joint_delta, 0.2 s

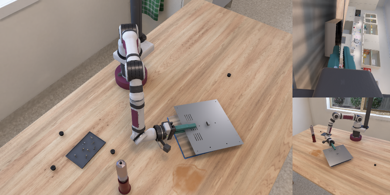R joints 45 74 88 46 103 76, 431 -93 54, 57 81 -14, 8 11 99, 7. Camera 638 -694 986, -39 50 -77, 78 62 1

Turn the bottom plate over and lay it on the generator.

R500500500500500500508
